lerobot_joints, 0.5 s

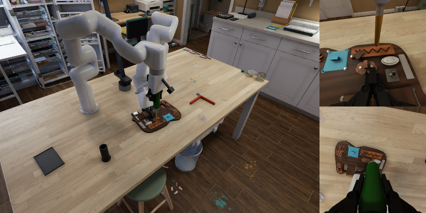R joints 13 4 17 112 -1 64 22, 489 -92 235, 0 0 -100, 14 -99 0, 37. L joints 39 24 18 130 -113 41 144, 415 -67 39, 75 -17 -64, -22 -98 0, 0. Camera 1099 -631 826, -57 53 -63, 66 75 2
{"right_j1.pos": 12.5, "right_j2.pos": 3.7, "right_j3.pos": 16.8, "right_j4.pos": 111.7, "right_j5.pos": -1.1, "right_j6.pos": 64.4, "right_j7.pos": 21.8, "right_grip.pos": 41, "left_j1.pos": 39.1, "left_j2.pos": 24.5, "left_j3.pos": 17.8, "left_j4.pos": 130.1, "left_j5.pos": -113.0, "left_j6.pos": 40.6, "left_j7.pos": 143.8, "left_grip.pos": 0}

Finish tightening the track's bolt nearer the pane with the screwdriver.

{"right_j1.pos": 16.8, "right_j2.pos": 8.9, "right_j3.pos": 19.8, "right_j4.pos": 105.0, "right_j5.pos": -3.3, "right_j6.pos": 66.2, "right_j7.pos": 29.6, "right_grip.pos": 1, "left_j1.pos": 39.0, "left_j2.pos": 26.1, "left_j3.pos": 17.6, "left_j4.pos": 129.5, "left_j5.pos": -114.4, "left_j6.pos": 40.4, "left_j7.pos": 144.8, "left_grip.pos": 0}
